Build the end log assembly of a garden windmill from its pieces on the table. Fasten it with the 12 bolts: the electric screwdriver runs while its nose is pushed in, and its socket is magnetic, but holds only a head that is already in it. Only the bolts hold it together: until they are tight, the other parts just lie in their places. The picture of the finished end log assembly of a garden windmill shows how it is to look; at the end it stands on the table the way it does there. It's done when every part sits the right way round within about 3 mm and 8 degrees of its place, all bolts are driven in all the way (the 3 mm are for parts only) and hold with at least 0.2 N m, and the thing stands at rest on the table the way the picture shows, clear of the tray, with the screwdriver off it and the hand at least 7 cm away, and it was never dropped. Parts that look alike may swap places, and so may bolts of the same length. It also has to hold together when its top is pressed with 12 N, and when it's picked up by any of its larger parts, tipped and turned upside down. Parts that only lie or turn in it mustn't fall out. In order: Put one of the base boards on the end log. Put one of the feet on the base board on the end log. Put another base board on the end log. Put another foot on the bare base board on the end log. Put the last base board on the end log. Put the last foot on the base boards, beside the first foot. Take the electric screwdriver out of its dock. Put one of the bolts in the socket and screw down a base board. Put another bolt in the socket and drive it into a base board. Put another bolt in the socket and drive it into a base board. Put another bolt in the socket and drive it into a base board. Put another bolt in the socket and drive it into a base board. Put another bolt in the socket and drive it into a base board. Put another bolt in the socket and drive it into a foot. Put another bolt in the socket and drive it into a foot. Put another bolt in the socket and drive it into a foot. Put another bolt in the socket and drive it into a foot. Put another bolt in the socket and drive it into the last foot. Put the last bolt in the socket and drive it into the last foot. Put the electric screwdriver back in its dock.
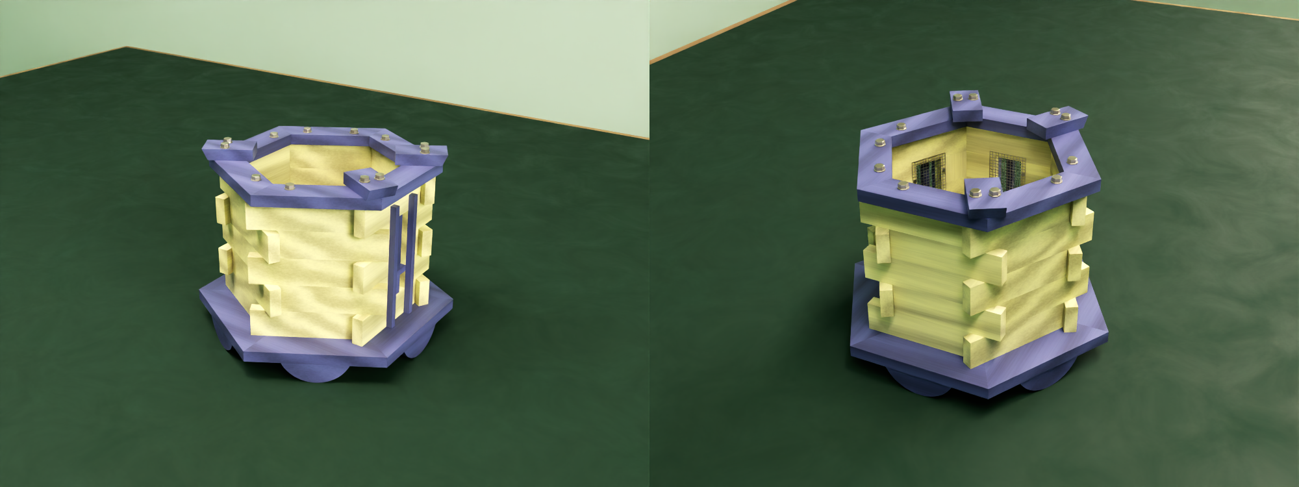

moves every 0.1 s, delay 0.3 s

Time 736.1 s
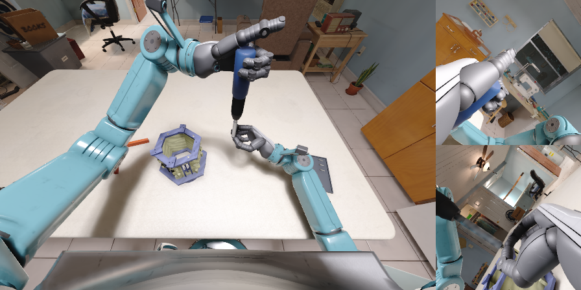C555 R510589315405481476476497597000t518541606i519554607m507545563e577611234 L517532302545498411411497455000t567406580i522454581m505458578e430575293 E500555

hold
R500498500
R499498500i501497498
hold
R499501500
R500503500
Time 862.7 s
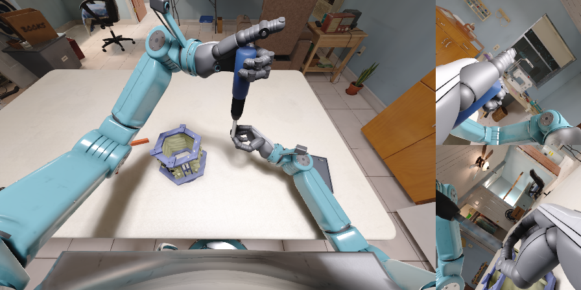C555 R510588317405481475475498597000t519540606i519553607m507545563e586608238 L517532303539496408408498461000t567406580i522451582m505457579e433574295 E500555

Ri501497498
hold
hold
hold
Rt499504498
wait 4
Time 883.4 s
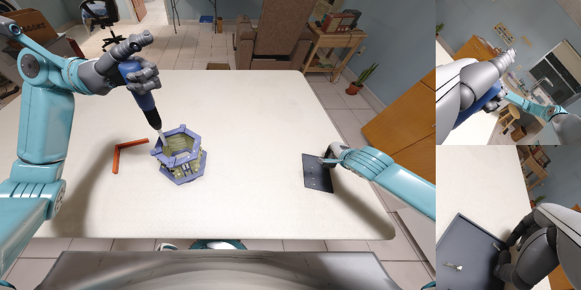C555 R609629321510599504544491589003t518534607i518560608m506543574e629572233 L471535299564497423423497436000t567406580i522453582m505458578e399584271 E500555

hold
Li500501494m500500494
hold
hold
hold
hold
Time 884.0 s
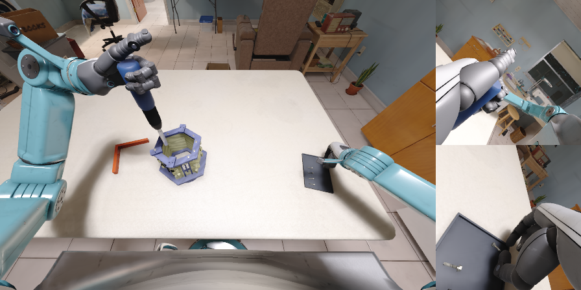C555 R609629321510599504544491589003t518534607i518560608m506543574e629572233 L471535300564497423423498436000t567406580i522453581m505459578e399584271 E500555

hold
Li501500495
hold
hold
hold
hold
hold
Lm500500495
hold
hold
Li500500496
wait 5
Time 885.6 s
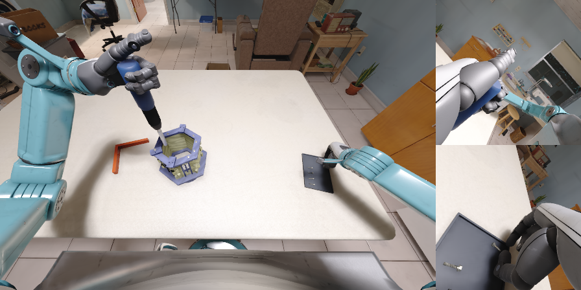C555 R609629321510599504544491589003t518534607i518560608m506543574e629572233 L471535300564497423423498436000t567406580i522453582m505459578e399584271 E500555

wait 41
R498500500500498500500
R496500501500497500500
R495500501500496500500
R495500501500495500500
R497500501
hold
R500502500
R500505500
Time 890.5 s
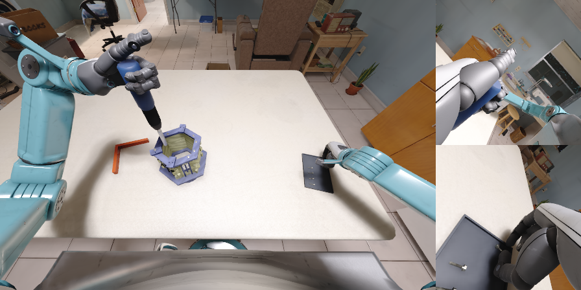C555 R607629321510599505538491592003t518534607i518560608m506543574e629571233 L471535300564497423423498436000t567406580i522453582m505459578e399584271 E500555

R500506500
R500505500
hold
R500501499
hold
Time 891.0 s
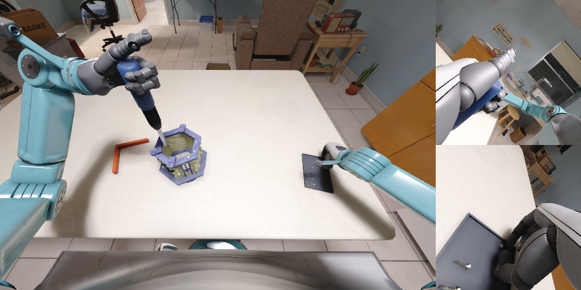C555 R607631321510599505538492592003t518534607i518560608m506543574e628573233 L471535300564497423423498436000t567406580i522453582m505459578e399584271 E500555

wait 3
R500500500
R500501500
hold
R500501500
hold
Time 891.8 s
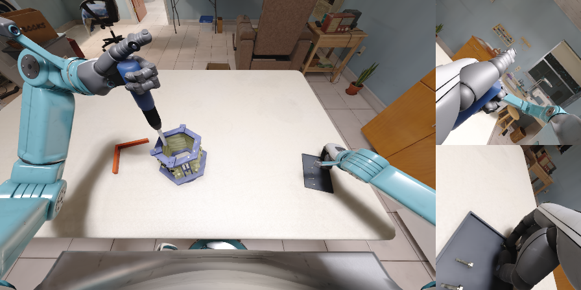C555 R607632321510599505538492592003t518534607i518560608m506543574e628573233 L471535300564497423423498436000t567406580i522453582m505459578e399584271 E500555

R499502499
hold
R499501498t500502500i500498501
R499501498t500501499i500499500
R499501498t500503498i500497499m500500498
R500501498500499501500t501505497i501495497m500500497
R500501498501499503500m500500497
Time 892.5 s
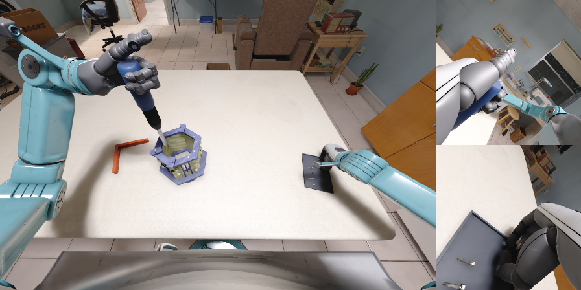C555 R606632321510599505538491592001t518535606i518558608m506543574e628573233 L471535300564497423423498436000t567406580i522453582m505459578e399584271 E500555

R499500497502500504500t500504499m500500497
R499501496502500505500i500498500m500500497
R499501496503499507500t500501500m500500497
R499501495502499507500m500500497
R499502495500500508500t500501500i500499501m500500497
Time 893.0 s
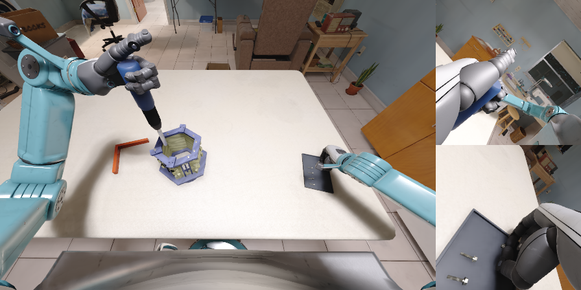C555 R605632319505600507538491592000t518540604i519554605m506543570e629571230 L471535299564497423423498436000t567406580i522453582m505459578e399584271 E500555

R499502496498500508500t500500501i500500501m500500497
R499502496497500508500t500499501i500501502m500501499
R498502496498500508500i500501500m500500501
R498501497499500506500t500499500i500500499m500500501
hold
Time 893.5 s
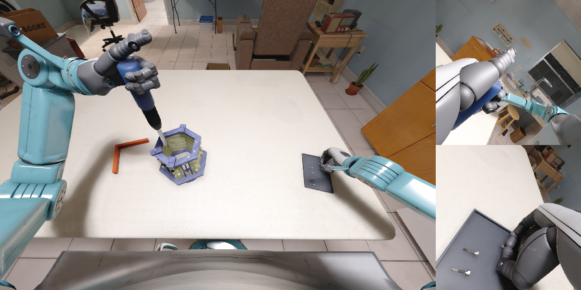C555 R604633317491599507538497592000t518540605i519554607m506544566e632565228 L471535300564497423423498436000t567406580i522453582m505459578e399584271 E500555

Rt500498500i500501500
Rt500497500i500502500
hold
hold
Rt500498501
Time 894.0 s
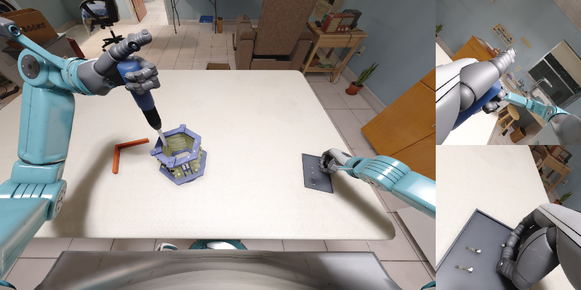C555 R604633317485599506538500592000t518539604i519555606m506544567e633563228 L471535299564497423423498436000t567406580i522453582m505459578e399584271 E500555

Ri499501500
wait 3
Rt500500502i500500502m500500508
R501500500t500500501i500501501m500500507
Rt500503500i500498500m500500504
R500501500t500505498i500496498m500500497
R500501500m500500497
R500501500m500500497
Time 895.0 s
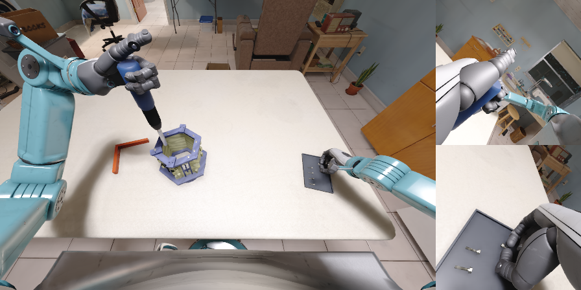C555 R604632317485599506538500592000t518537605i519557607m506543573e633563228 L471535299564497423423498436000t567406580i522453582m505459578e399584271 E500555

Rt500502500i500498500m500500497
R500501500t500501500i500499500m500500497
Rm500500497
Rt500500501i500500501m500500497
Rm500501499
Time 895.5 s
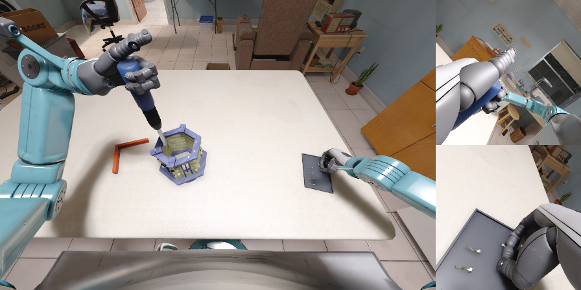C555 R604633317485599506538500592000t518541604i519554606m507543569e633563228 L471535300564497423423498436000t567406580i522453582m505459578e399584271 E500555

Rt500499501i500501501m500501501
Rm500500503
Rm500500504
hold
Rm500500503
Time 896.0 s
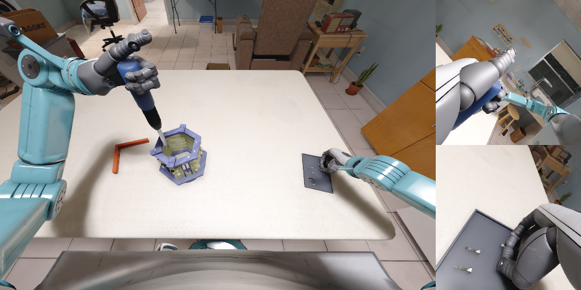C555 R604633317486599506538500592000t518540605i519554606m507544566e633563228 L471535300564497423423498436000t567406580i522453582m505459578e399584271 E500555

hold
Rm500500502e454578470
hold
Rt499497501i499502501m500500502
Rm500500502
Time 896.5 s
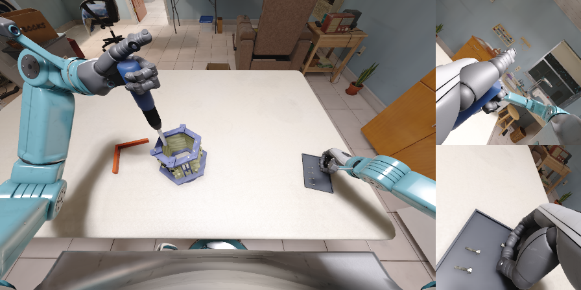C555 R604632317486599506538500593000t518540605i519555607m507544571e633563228 L471535300564497423423498436000t567406580i522453582m505459578e399584271 E500555

R500500501500500500500
Rt499497502i499502502m500500502
Ri499502502
hold
hold
Rt500498501
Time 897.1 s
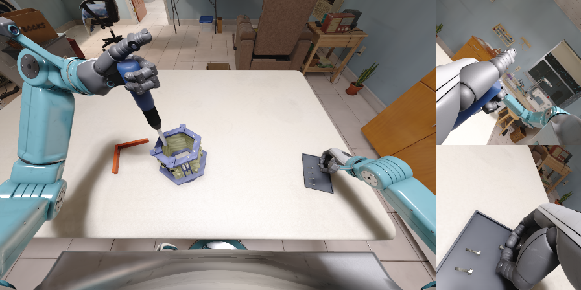C555 R603632317485599506538500592000t517537606i518557608m507543574e621583221 L471535299564497423423498436000t567406580i522453582m505459578e399584271 E500555

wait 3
R500501500t500502501i500497501
Rt501504500i501495500
hold
Rt500504500
Rt500499499i500499499
Rt500502498i500497498m500500498
Ri500496497m500500497
Rt501504498i501496498
